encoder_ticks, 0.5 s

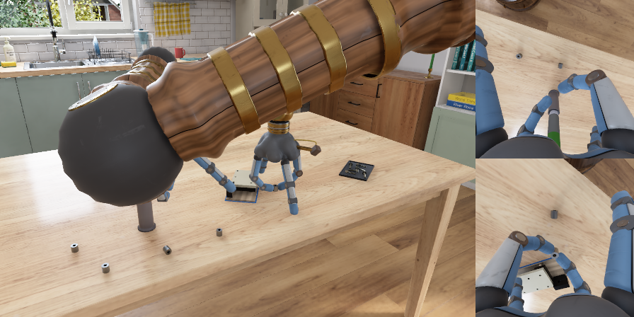R joints 20 82 -117 100 77 -65 25, 582 10 56, 0 0 -100, 50 87 0, 12, tips 0 -15 163, 132 0 168, 0 17 163, -132 0 169. L joints 64 66 -92 106 66 -95 -3, 634 343 147, 0 1 -100, -71 70 0, 24, tips 0 22 163, 146 0 157, 0 -22 163, -146 0 157. Torso joints 386. Base. Camera 19 726 524, 66 -65 -38, -70 -71 0
2274,2986,712,3188,2920,1311,2333,12,0,-15,163,132,0,168,0,17,163,-132,0,169,2774,2796,996,3257,2795,972,2017,24,0,22,163,146,0,157,0,-22,163,-146,0,157,386,0,0,2048

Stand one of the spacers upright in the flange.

2233,2972,760,2960,3012,1299,2123,0,0,-13,161,132,0,169,0,13,160,-131,0,169,2775,2795,996,3257,2795,972,2017,24,0,22,163,146,0,158,0,-22,162,-146,0,158,387,0,0,2048
